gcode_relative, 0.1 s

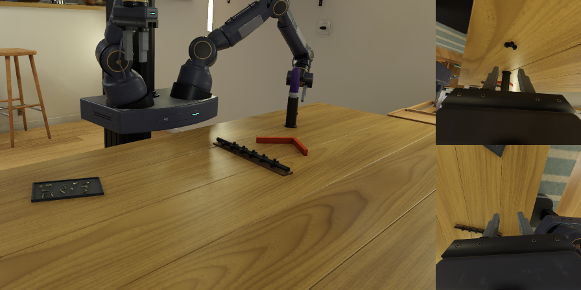R 371 -339 282, 0 -1 -100, -98 -18 0, 38. L 308 521 72, 32 -60 -73, 86 50 -4, 40. Base. Camera 1264 -976 397, -65 70 -30, 72 69 5

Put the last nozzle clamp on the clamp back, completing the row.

T2 G91 G1 X-1.9 Y5.7 Z-7.4 A0.2 B-0.3 C-3.7 S39.8
